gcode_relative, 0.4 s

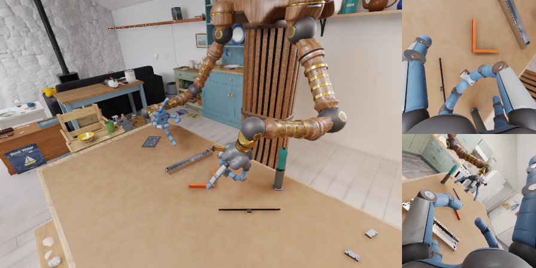R 582 -212 241, -1 100 0, 100 1 0, 48, tips 0 -34 163, 146 0 158, 0 33 163, -145 0 158. L 630 231 151, 0 -39 -92, -5 -92 39, 12, tips 0 16 164, 116 0 177, 0 -16 163, -116 0 177. Base. Camera 1161 658 737, -59 -65 -49, -71 70 -7

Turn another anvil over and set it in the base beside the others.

T1 G91 G1 X0.0 Y0.0 Z0.0 A0.0 B0.0 C0.0 S47.4
T2 G91 G1 X-10.5 Y-88.5 Z20.7 A-15.6 B0.4 C0.6 S0.0
